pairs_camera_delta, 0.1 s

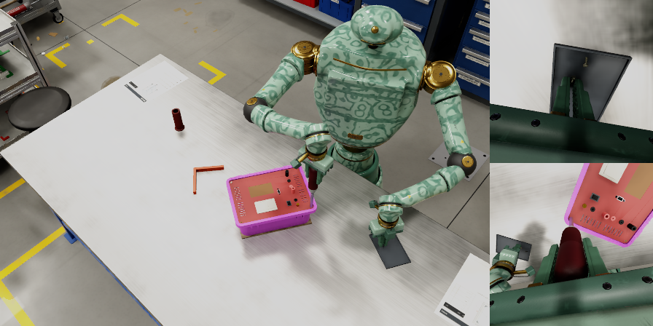R 237 49 1557, 6 64 76, -74 -48 47, 35. L 512 296 1682, 8 73 68, 98 -18 8, 7. Base. Camera 1521, -6 -64 -76

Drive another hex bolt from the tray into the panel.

R: position x=+2 y=+2 z=-2 rotation rx=-0.1 ry=-0.3 rz=+0.2 grip=-12 | L: position x=+1 y=+2 z=+2 grip=-7 | base forward=+0 left=+0 turn_left=+0.0
